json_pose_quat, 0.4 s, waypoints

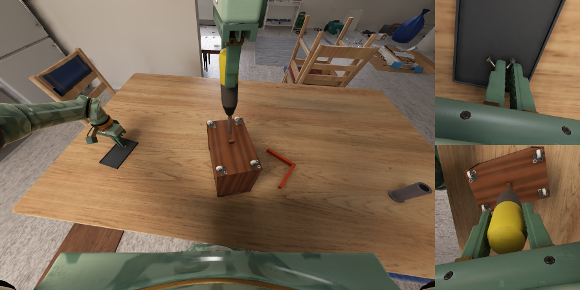R 440 -21 411, -1 1 -100, 99 13 0, 37. L 563 452 15, 0 0 -100, 28 96 0, 8. Base. Head 0 54. Camera 157 0 561, 59 0 -81, 0 -100 0
{"right": {"position": [0.440, -0.021, 0.411], "rotation": [0.006, -0.659, -0.752, -0.003], "gripper": 0.037}, "left": {"position": [0.563, 0.452, 0.015], "rotation": [0.000, 0.140, 0.990, 0.001], "gripper": 0.008}, "base": [0.000, 0.000, 0.000], "head": [0.000, 0.941]}

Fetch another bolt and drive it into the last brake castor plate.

{"right": {"position": [0.440, -0.021, 0.412], "gripper": 0.000}, "left": {"position": [0.562, 0.452, 0.015], "gripper": 0.000}, "head": [0.000, 0.939]}
